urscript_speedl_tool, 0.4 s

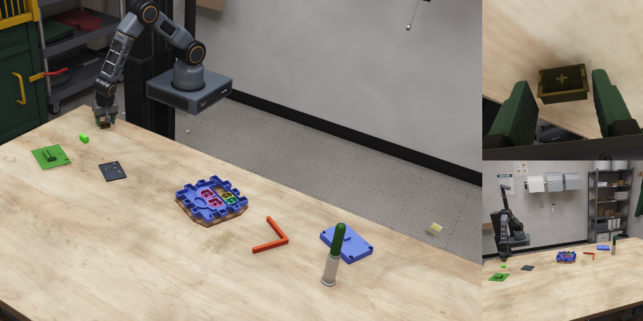R -495 1168 2010, -10 97 21, -88 1 -47, 53. Base. Camera 1964, 4 55 83, 100 -8 0

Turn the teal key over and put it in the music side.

speedl(in_tool([0.027, -0.002, 0.004, 0.00, -1.23, 0.02]), a=5)
rq_move(111)
set_base([0.000, 0.000, 0.000])
